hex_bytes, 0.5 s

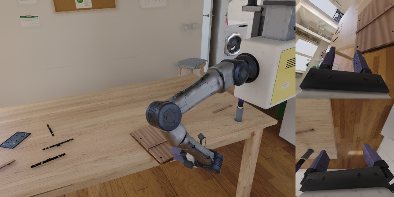R 732 535 1500, 0 100 0, 85 0 52, 94. L 97 679 837, -85 10 52, 30 90 32, 50. Base. Camera 763, -2 43 90, 100 4 0

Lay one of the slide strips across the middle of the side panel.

8008008008008008000008948556257F4B47B3B775800800800
